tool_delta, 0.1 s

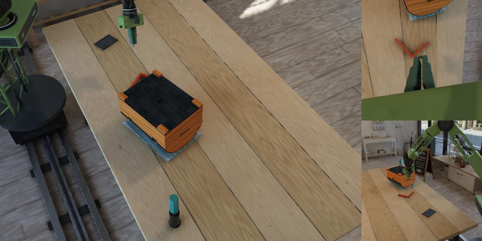R -230 1141 1397, 4 91 -41, -75 -24 -62, 6. Base. Camera 1368, -1 77 63, 100 1 0

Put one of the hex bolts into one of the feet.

R540505505501509516494 B500500500
